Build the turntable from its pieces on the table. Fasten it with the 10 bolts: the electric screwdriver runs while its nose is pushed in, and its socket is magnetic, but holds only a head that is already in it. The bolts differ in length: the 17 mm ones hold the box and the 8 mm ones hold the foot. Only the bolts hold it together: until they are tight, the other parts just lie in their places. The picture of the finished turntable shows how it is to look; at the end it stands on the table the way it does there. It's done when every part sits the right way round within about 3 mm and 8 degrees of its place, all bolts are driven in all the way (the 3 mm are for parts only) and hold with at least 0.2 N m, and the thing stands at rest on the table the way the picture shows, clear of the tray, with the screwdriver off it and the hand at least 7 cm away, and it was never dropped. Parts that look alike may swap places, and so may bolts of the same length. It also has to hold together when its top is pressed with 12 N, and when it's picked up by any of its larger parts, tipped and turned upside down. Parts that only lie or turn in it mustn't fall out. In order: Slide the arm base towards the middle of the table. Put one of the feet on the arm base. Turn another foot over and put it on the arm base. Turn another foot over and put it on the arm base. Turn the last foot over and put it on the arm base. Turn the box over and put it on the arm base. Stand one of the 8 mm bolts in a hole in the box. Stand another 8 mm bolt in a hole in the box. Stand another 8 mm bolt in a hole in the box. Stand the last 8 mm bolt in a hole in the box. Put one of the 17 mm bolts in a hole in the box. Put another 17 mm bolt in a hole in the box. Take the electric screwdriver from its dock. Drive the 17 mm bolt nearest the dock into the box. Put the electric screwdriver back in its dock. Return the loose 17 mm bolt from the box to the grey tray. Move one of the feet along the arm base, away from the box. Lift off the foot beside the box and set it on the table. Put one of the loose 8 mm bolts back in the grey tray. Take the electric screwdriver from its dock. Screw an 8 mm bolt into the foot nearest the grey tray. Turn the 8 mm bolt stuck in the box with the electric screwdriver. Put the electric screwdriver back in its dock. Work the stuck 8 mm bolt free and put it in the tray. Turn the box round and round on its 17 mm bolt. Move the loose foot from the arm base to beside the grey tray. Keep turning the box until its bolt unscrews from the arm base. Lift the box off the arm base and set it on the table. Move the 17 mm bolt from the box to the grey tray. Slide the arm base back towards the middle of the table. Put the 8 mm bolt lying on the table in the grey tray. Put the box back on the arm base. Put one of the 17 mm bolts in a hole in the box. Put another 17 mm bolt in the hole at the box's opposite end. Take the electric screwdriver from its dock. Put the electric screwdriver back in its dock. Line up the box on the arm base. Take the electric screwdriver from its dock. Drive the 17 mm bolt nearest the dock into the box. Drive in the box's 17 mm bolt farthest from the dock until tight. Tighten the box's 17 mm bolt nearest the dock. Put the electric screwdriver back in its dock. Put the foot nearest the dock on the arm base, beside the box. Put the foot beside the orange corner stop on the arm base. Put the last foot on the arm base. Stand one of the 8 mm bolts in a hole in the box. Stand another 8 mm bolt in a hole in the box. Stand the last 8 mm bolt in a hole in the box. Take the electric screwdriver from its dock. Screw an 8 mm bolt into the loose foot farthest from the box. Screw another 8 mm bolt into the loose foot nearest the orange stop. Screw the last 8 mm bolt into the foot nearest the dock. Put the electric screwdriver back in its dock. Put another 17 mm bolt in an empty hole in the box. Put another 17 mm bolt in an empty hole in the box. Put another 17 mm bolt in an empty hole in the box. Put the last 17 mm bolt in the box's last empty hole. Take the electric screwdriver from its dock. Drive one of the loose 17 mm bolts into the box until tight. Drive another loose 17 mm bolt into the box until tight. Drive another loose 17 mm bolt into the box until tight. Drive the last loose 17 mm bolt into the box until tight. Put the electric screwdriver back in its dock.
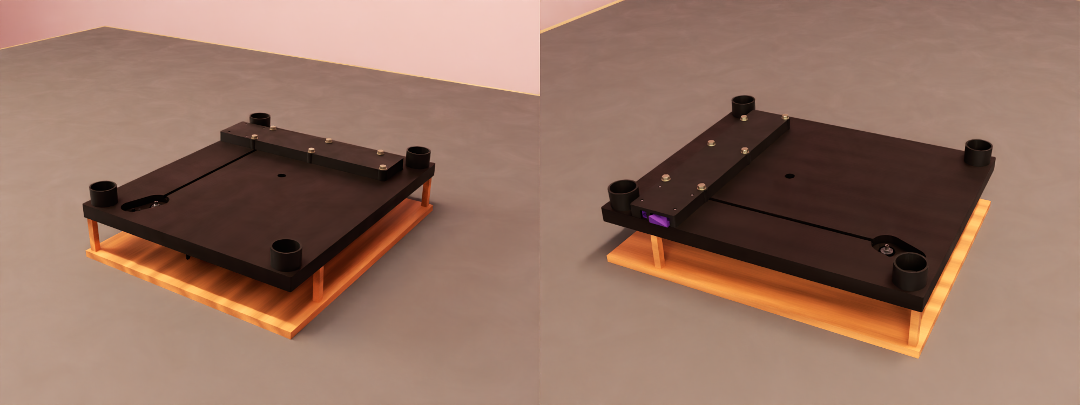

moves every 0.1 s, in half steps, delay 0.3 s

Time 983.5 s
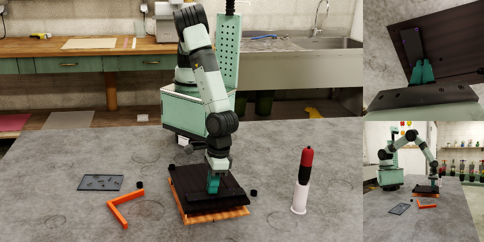C524 R529664480490599498480500598006e513542527

hold
hold
hold
hold
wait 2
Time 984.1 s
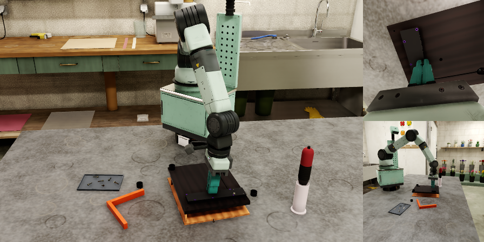C524 R529664480489599498480500598006e513542527

hold
hold
hold
hold
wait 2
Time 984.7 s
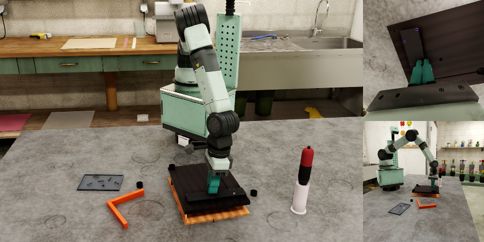C524 R529664480489599498480500598006e513542527

hold
hold
hold
R498504501500500504500
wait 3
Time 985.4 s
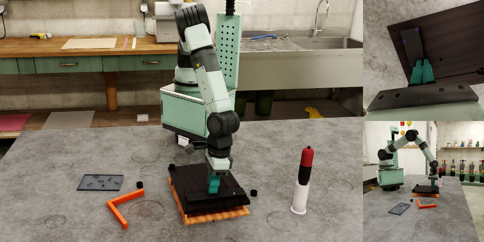C524 R529664480489599498480500598006e514542527

hold
hold
hold
hold
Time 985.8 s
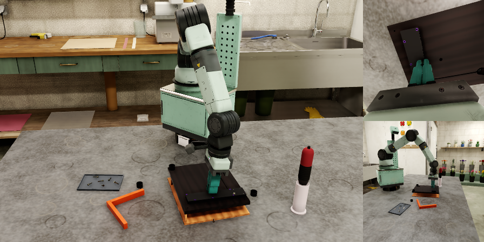C524 R529664480488599498480500598006e514542527

hold
hold
hold
hold
hold
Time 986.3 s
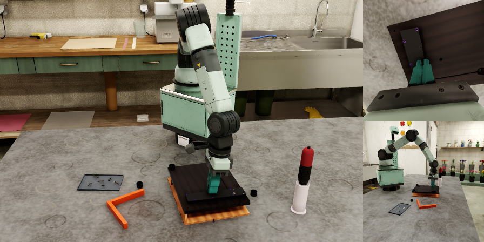C524 R529664480488599498480500598006e514542527

hold
hold
hold
hold
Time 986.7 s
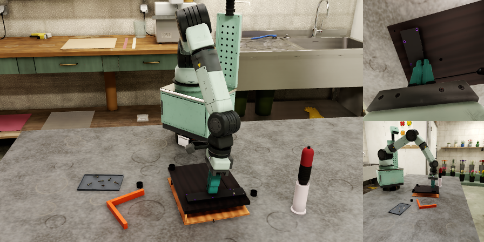C524 R529664480488599498480500598006e514542527

hold
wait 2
R498504501500500504500
hold
R498504501500500504500
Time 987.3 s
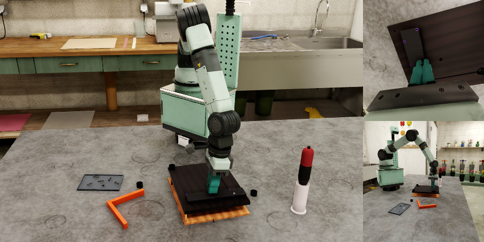C524 R529664480488599498480500598006e514542527

hold
hold
hold
hold
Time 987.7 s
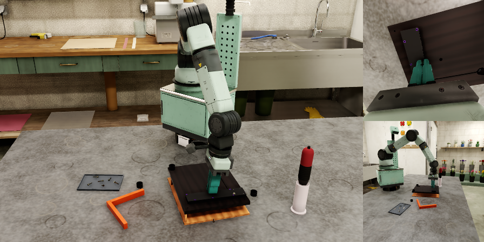C524 R529664480487599497480500598006e515542527

hold
hold
hold
hold
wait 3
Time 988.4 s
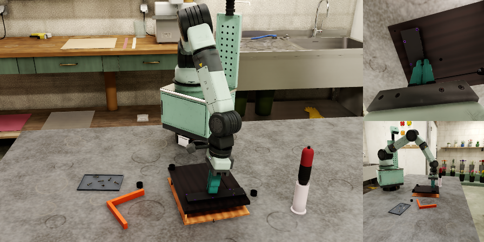C524 R529664480487599498480500598006e515542527

hold
hold
hold
hold
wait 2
